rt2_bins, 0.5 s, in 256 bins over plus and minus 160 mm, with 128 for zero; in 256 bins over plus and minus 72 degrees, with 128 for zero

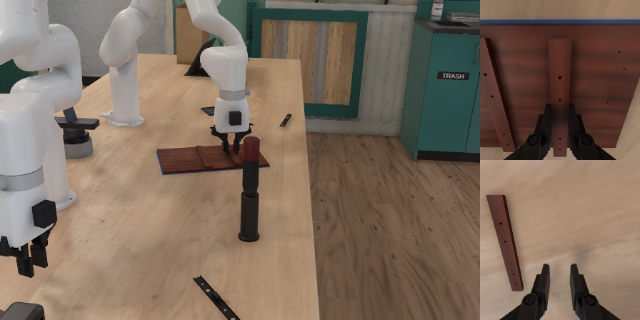R 192 -691 69, 0 0 -100, 31 95 0, 26. L 476 25 42, 0 0 -100, 95 33 0, 20. Camera 629 -1479 593, -8 93 -37, 100 9 2

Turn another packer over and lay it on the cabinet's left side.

0 128 128 128 128 128 128 180 128 129 124 128 128 128 255
